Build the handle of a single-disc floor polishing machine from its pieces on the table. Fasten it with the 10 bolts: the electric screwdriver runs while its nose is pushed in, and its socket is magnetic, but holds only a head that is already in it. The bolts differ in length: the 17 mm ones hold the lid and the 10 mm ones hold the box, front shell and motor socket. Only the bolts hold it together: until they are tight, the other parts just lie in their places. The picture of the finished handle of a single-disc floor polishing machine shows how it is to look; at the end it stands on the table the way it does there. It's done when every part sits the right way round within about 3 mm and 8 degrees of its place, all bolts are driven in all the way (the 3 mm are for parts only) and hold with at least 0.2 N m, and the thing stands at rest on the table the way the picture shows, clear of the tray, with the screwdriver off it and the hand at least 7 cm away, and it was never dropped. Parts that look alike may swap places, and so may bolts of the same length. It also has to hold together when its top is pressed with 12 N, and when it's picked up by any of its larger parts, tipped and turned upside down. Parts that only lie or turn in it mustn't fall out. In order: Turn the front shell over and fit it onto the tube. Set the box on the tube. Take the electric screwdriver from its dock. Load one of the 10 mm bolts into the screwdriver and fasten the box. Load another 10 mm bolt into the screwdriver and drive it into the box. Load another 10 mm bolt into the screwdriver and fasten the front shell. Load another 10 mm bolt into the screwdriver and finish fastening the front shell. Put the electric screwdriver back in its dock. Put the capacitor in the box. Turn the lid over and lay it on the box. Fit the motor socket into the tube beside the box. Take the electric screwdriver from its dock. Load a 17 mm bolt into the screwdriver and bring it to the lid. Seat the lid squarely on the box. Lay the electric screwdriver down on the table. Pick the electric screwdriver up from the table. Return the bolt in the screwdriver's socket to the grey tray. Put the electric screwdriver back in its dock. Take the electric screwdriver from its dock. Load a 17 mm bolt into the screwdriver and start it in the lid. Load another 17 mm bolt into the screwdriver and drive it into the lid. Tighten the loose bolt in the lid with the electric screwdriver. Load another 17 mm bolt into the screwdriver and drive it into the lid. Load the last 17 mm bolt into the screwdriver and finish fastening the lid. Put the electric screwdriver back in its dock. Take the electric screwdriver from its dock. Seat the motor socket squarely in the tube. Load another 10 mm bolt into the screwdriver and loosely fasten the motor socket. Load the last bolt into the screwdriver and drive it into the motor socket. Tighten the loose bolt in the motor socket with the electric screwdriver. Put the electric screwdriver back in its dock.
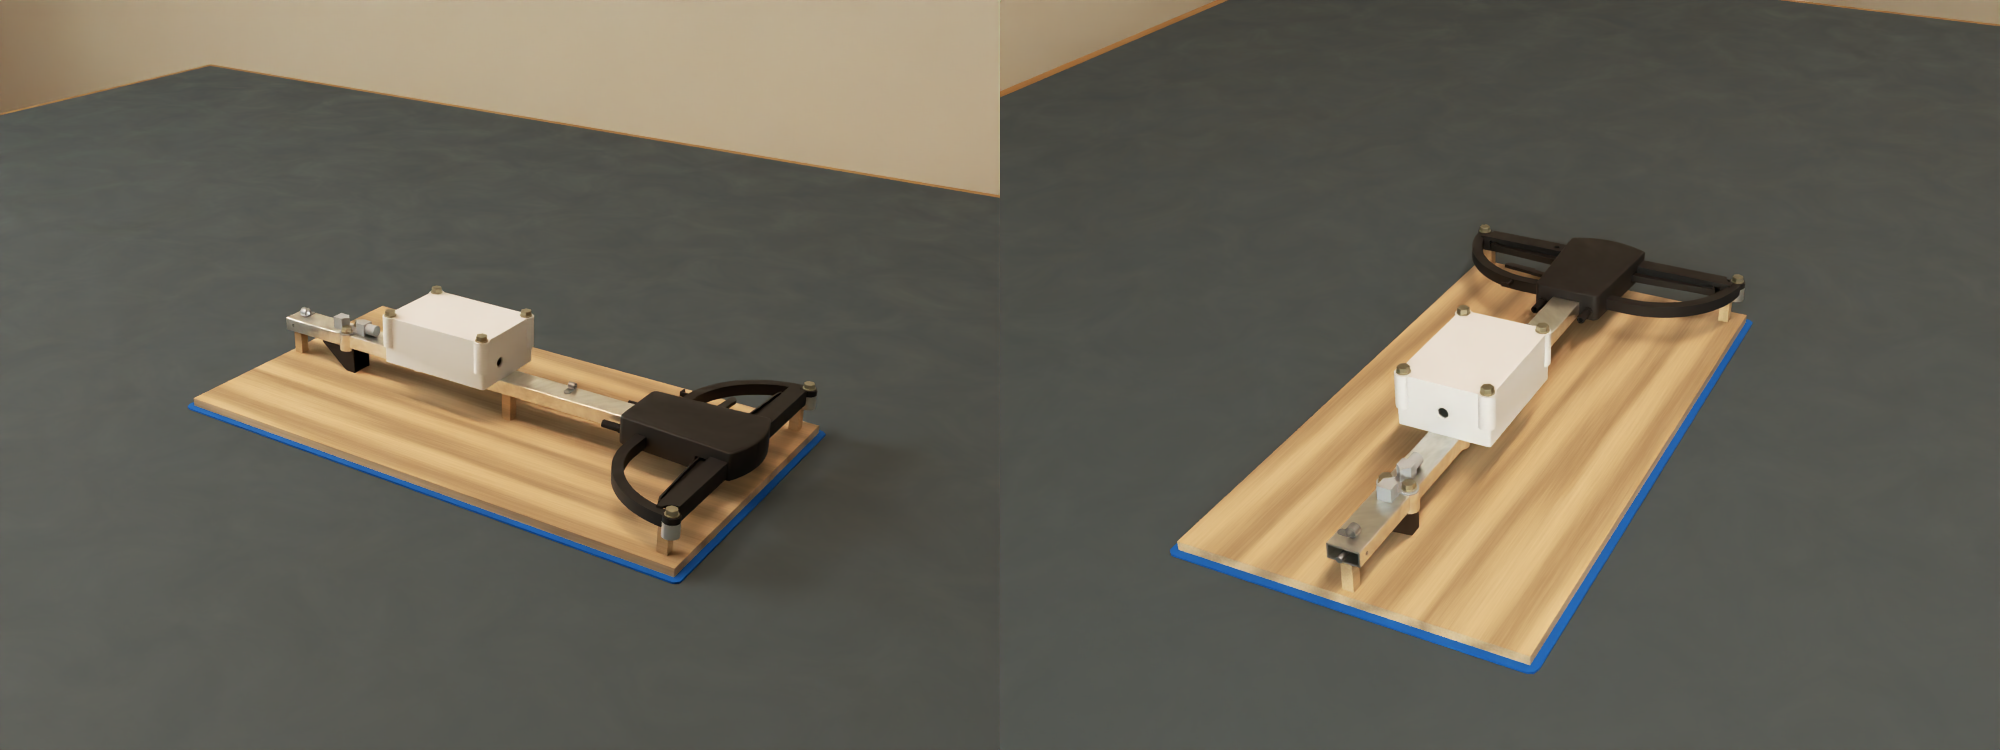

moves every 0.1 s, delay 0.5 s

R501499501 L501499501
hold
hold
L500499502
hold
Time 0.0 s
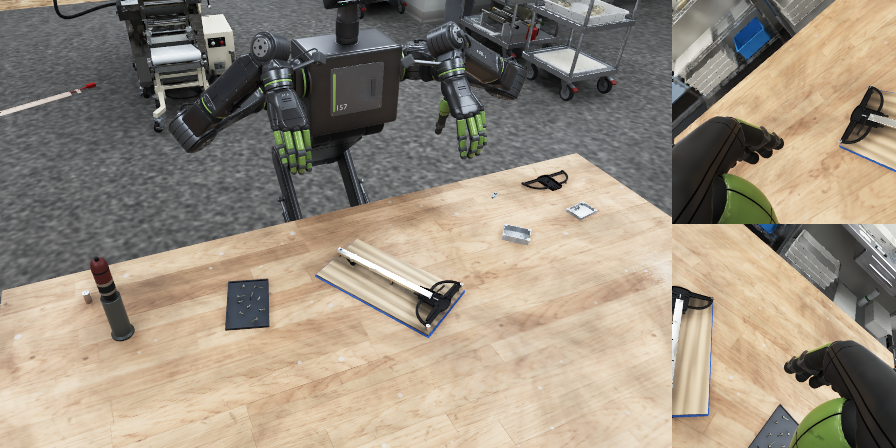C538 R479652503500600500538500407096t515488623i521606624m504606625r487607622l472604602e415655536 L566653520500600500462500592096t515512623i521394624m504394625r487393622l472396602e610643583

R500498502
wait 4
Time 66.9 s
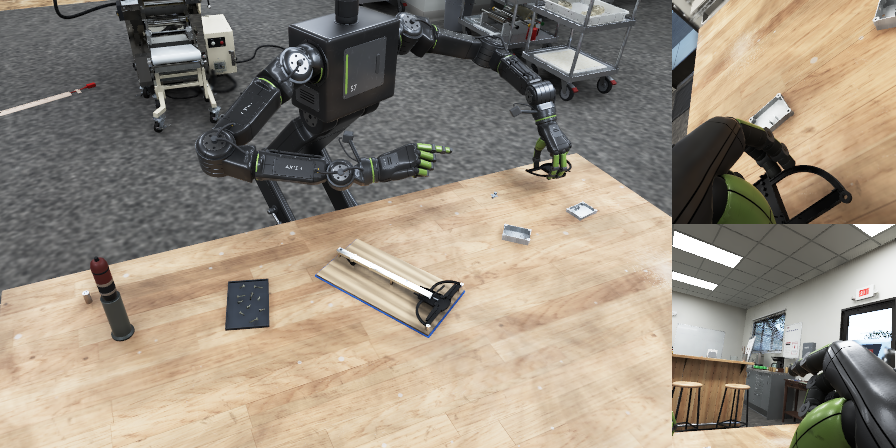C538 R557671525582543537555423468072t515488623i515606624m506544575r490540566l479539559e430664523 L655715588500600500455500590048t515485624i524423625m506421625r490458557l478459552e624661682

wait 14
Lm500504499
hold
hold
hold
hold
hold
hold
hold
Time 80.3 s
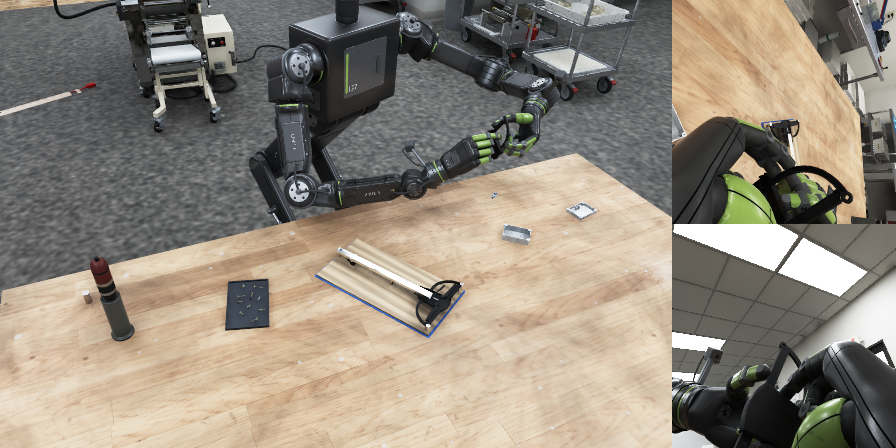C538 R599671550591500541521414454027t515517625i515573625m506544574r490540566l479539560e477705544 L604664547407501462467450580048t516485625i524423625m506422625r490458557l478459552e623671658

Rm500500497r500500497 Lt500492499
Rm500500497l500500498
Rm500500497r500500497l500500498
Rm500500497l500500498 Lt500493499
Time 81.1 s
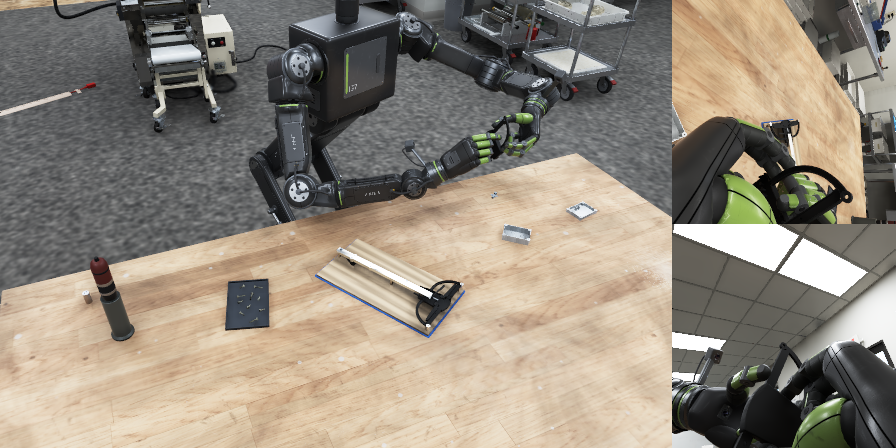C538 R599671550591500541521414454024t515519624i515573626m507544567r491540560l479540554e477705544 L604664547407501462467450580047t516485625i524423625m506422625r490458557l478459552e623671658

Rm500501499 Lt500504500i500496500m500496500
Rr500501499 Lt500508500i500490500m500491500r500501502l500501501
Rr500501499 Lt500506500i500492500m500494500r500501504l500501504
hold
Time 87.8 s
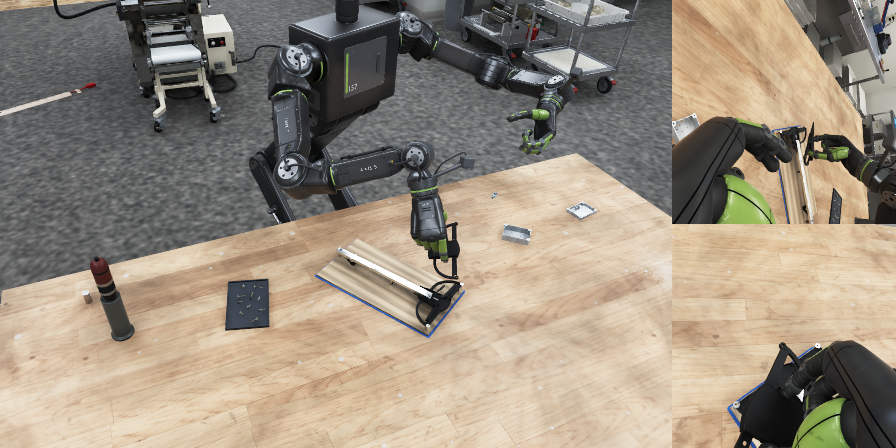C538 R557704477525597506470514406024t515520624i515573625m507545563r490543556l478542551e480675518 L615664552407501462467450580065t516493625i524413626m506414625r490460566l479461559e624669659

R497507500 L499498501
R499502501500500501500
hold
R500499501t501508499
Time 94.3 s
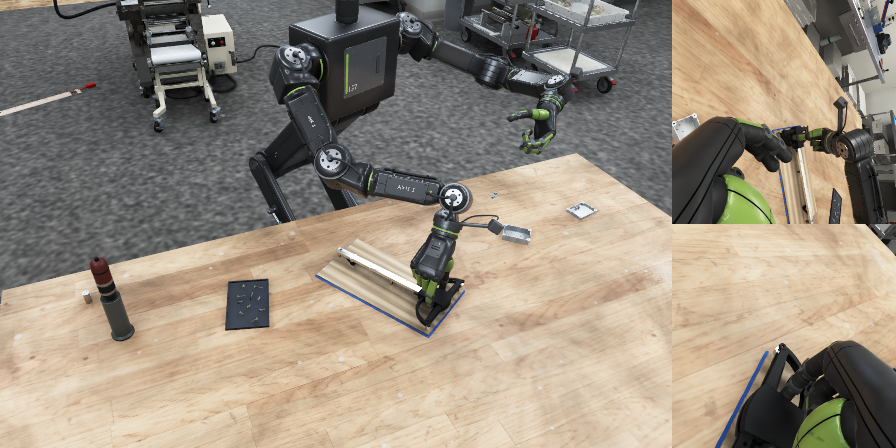C538 R557719463509600496440502420026t514519624i515574625m507545563r490543556l478542551e500672522 L616664552407501462467450580065t516493625i524413626m506414625r490460566l479461559e624670659

R500502502t501496501
hold
Rt501495500
R499502501
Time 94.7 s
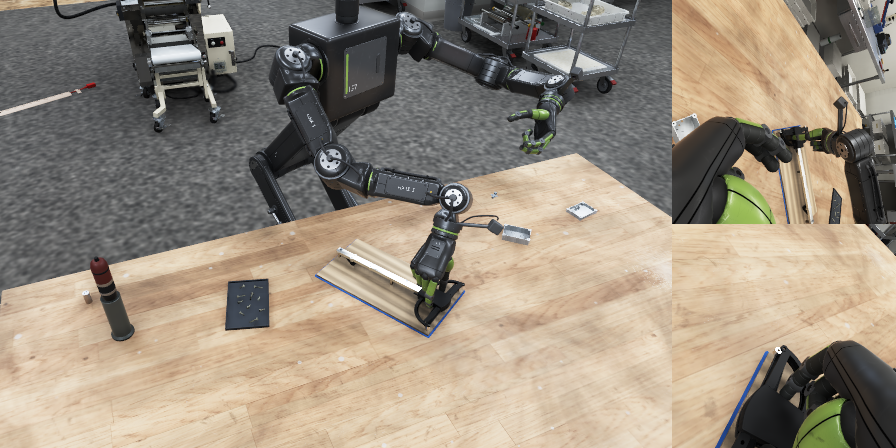C538 R557719463509600496440502420027t514518624i515576625m507545563r490543556l478542551e500672522 L615664552407501462467450580065t516493625i524413626m506414625r490460566l479461559e624670659

R499502500t501494500
R498502499
R499502501t501495501
R500502503
R502502504
R502502504
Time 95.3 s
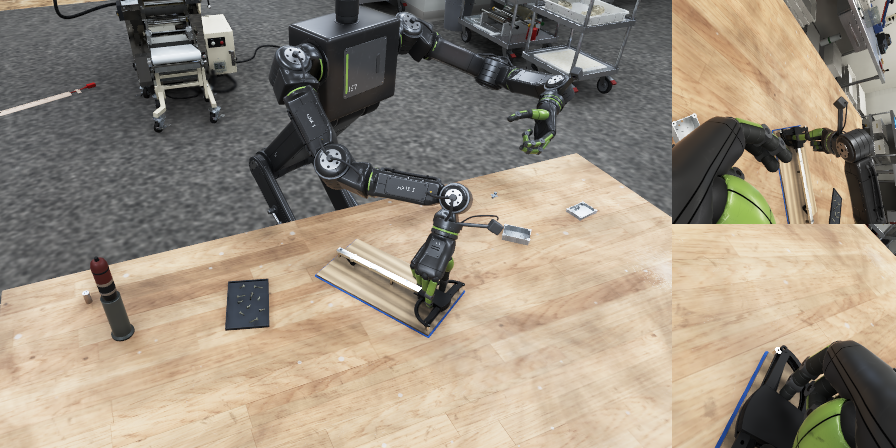C538 R557719462509600496440502420029t514517624i515576625m507545563r490543556l478542551e500672522 L616664552407501462467450580065t516493625i524413626m506414625r490460566l479461559e624670659

R501502502t501493500
R500502500
R499502499
R499502499t502494501
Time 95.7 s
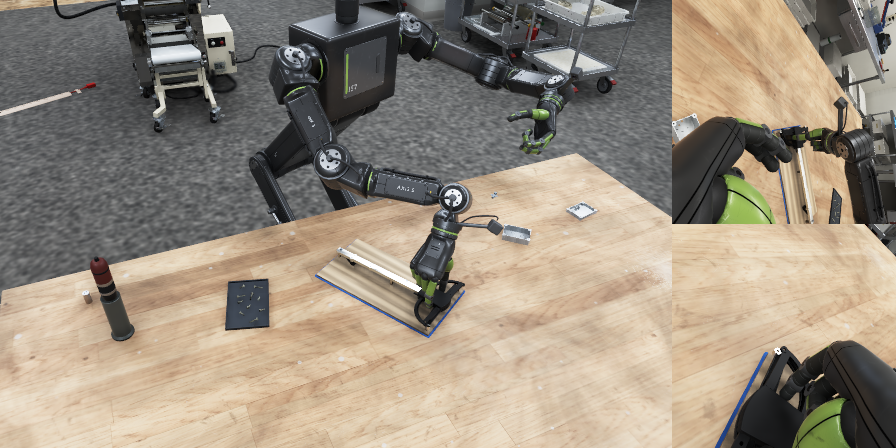C538 R557719463509600496440502420028t514518624i515576625m507545563r490543556l478542551e500672522 L615664552407501462467450580065t516493625i524413626m506414625r490460566l479461559e624670659

R500502501
R500501503t501501500m500499503r500498502l500499502
R500498503t500505500i500501500m500499507r500499503
R500498503m500499506r500499503l500499502
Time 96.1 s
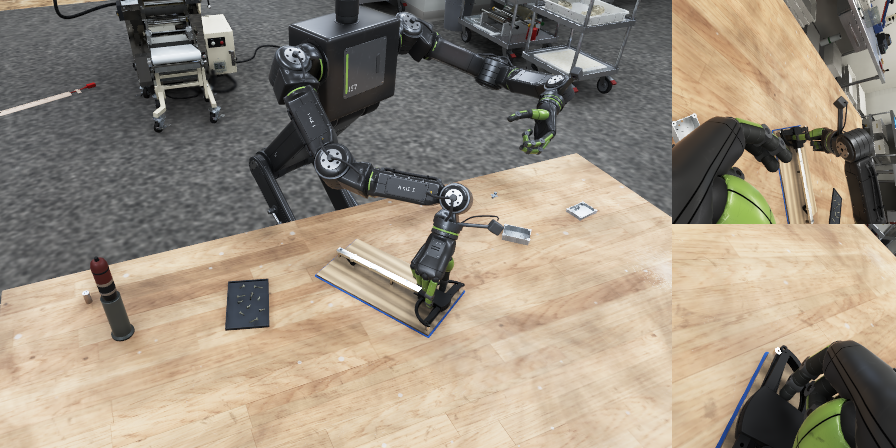C538 R557719462509600496440502420030t514516624i515576625m507545563r490543556l478542551e500672522 L615664552407501462467450580065t516493625i524413626m506414625r490460566l479461559e624670659

R499498501t499504500r500499503
R498499499m500500503r500498503l500500502
R496499498r500499503
R496499499
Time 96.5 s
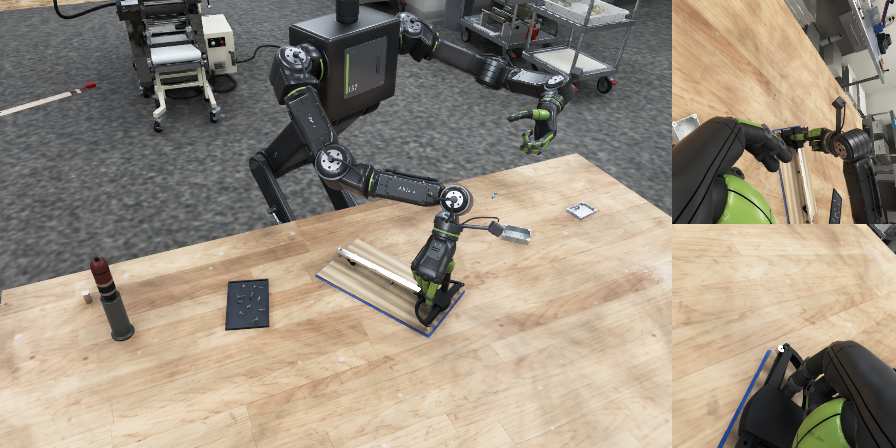C538 R557720463508600496440502420032t516513625i515576625m507544566r490541557l478541552e500672522 L616664552407501462467450580065t516493625i524413626m506414625r490460566l479461559e624670660

R498499500r500500502l500500502
R500499502
R501499503r500501501l501499502
R501499503
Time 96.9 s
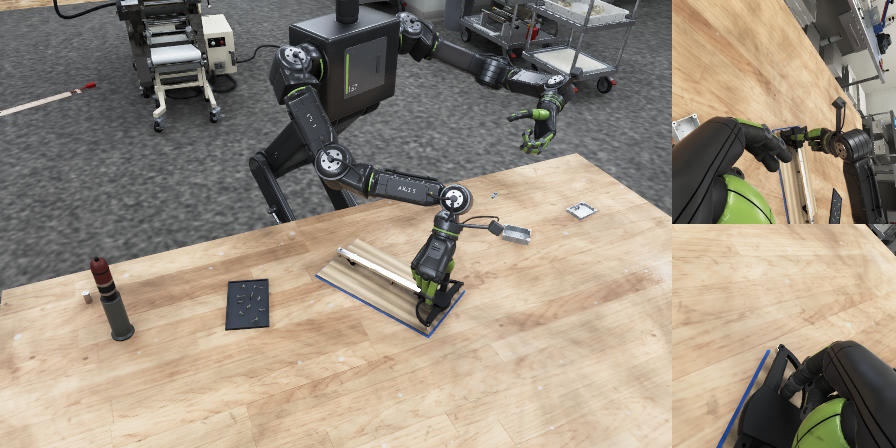C538 R557720463509600495440501420029t515516625i515577625m507544571r490540562l478541555e500672522 L616664552407501462467450580065t516493625i524413626m506414625r490460566l479461559e624670660

R500499501t499500499l501499501
R498499499
R497498498
R496499498
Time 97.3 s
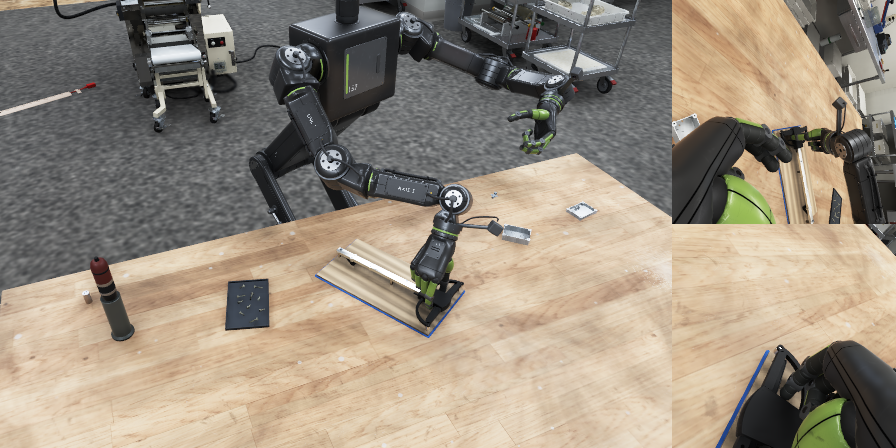C538 R557720463508600495440501420028t515517625i515577625m507544571r490540563l478540557e500672522 L616664552407501462467450580065t516493625i524413626m506414625r490460566l479461559e624670660

R498499499
R499499501t500497500i500504500m500500501r500500501
R500496502t500497501m500500502r500500502l500500501
R499491501t500497501
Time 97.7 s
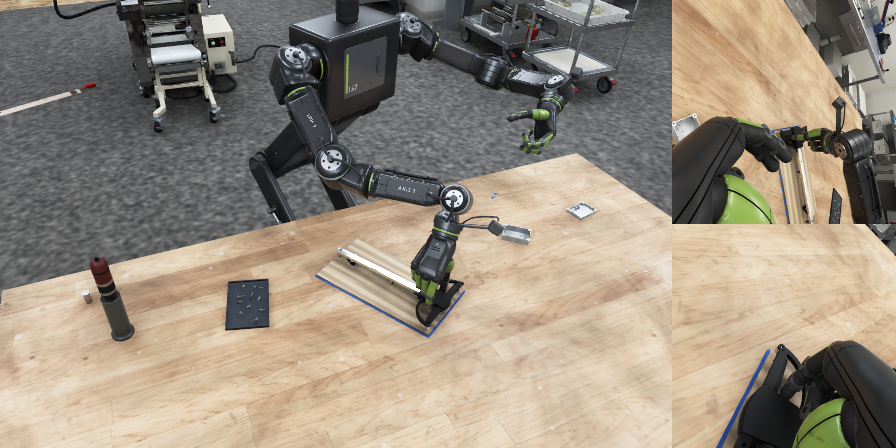C538 R557720463508600496440501420029t515516624i515577625m507544571r490541563l479540558e500672522 L616664552407501462467450580065t516493625i524413626m506414625r490460566l479461559e624670660

R499482500m500500502l500500501
R499475500r500500501e499488494
R499475500t500501500l500499501
R498480501
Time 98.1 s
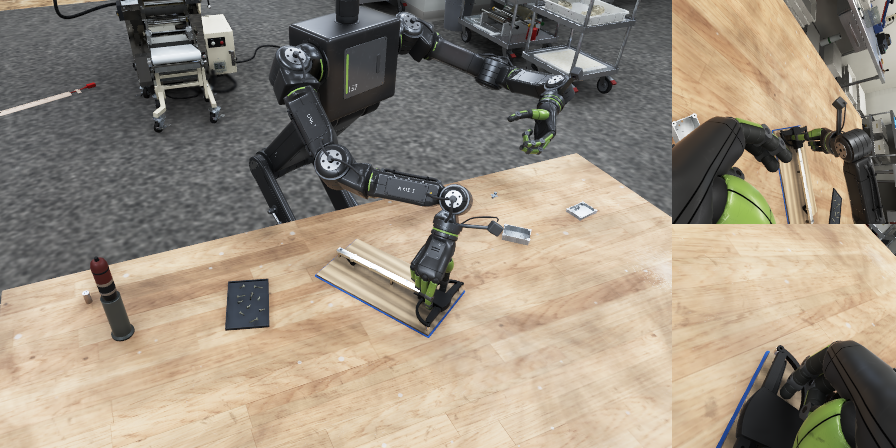C538 R557720463508600496440501420033t515514624i515580625m507544572r490541564l479540558e500672522 L616664552407501462467450580065t516493625i524413626m506414625r490460566l479461559e624670660

R499489502
hold
hold
hold
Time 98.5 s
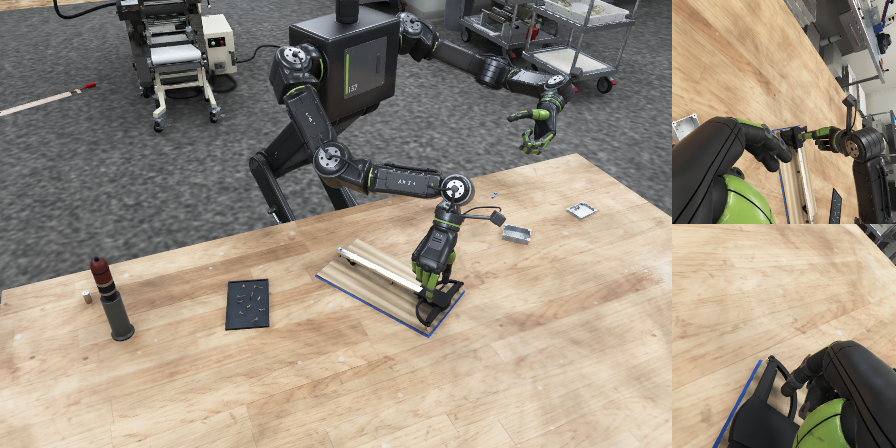C538 R557711462509600495440501420035t515513625i515580625m506544574r490541566l479539559e499669520 L616664552407501462467450580065t516493625i524413626m506414625r490460566l479461559e624670660

hold
hold
hold
hold
R499499500
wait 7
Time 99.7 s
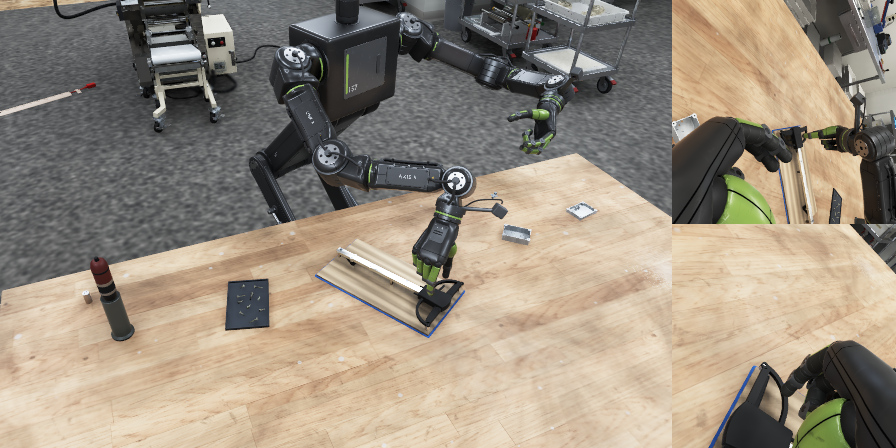C538 R557709463508600495440501420034t515513625i515581625m506544574r490541566l479539560e499668520 L616664552407501462467450580065t516493625i524413626m506414625r490460566l479461559e624670660

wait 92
Rt500499500i501502501m500500502
Rt500492501i502509502m499502516
Rt500483500i505518500m498515536
Rt500479498i506519498m499546545
Rt500483498i506513498m501558532
Ri504508498m502540512
Rm501522501
hold
hold
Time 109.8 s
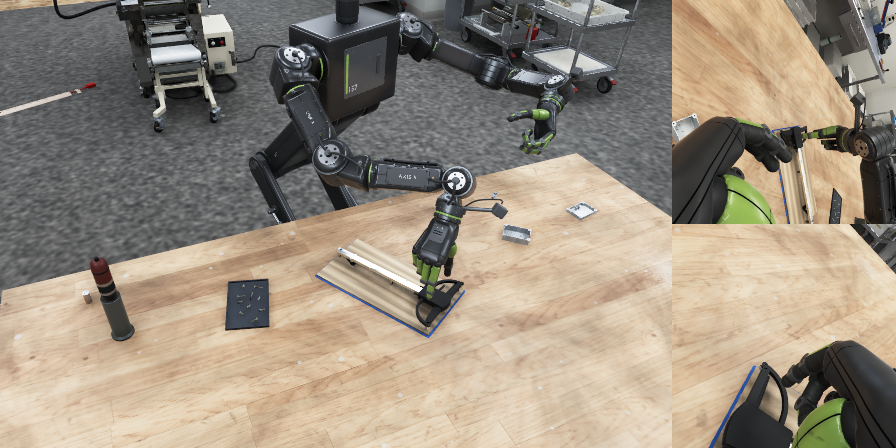C538 R557709463508600496440501420067t515498625i520598626m504560613r490541566l479539560e499668520 L616664552407501462467450580065t516493625i524413626m506414625r490460566l479461559e624670660

hold
hold
hold
hold
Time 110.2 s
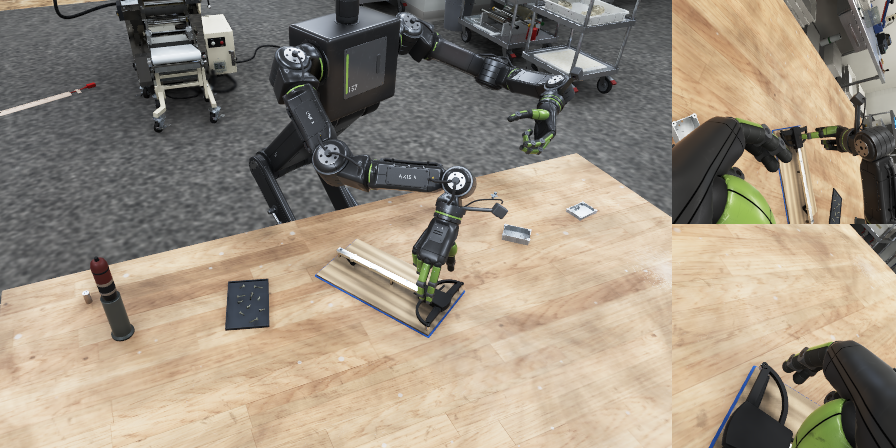C538 R557709463508600495440501420096t515488623i524606624m506605626r490541566l479539560e499668520 L616664552407501462467450580065t516493625i524413626m506414625r490460566l479461559e624670660

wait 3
Rt500503501i500498501m500499500
R502498504500497500500t500505502i500495502m500495500 L501500502501500497500
R508498509500493501500i500495501 L504501504502500493500
R517499518499486501500i500497501m500501500 L508503508504500485500
R527500527499478501500t500506501i500499500m501500500r500500499l500500499 L512507512506501477500e507479507
R532500533499473502500t500509502i500497501m500498501r500500497l501500497 L515509515507501472500
R535500536498470503500t500508501m500496500 L516510516508501470500
R536500538499469502500t500506501r500500497l501501497 L516511516509501469500
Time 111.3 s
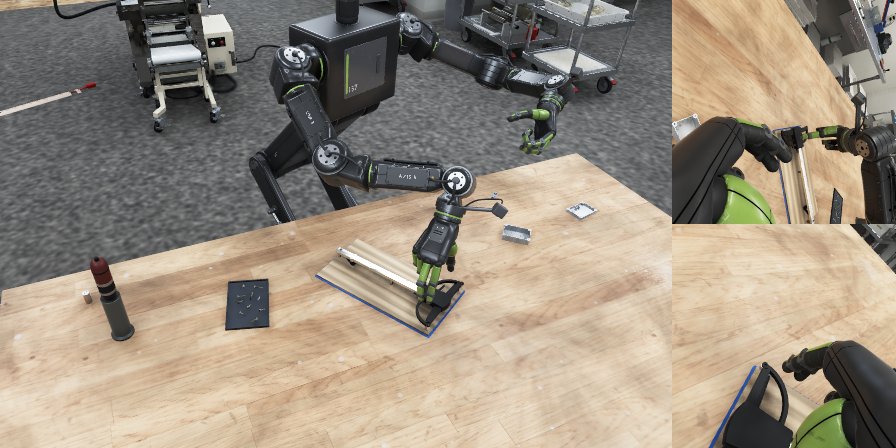C538 R558708463508600496443501418096t515491624i524603625m506603625r490541566l479539560e499668520 L616665552407504462466450580065t516493625i524413626m506414625r490460566l479461559e624669660

R536500538499468502500i500499500r500500497l501501497e505501503 L517511517510502468500
R536500537499468502500t500502500i500498500m500499500 L516511517510503469500
R536499538500468502500r500500497l500500498 L514511515510503469500
R536499539500469501500t500501499m500499500l500500498 L513512514510503469500
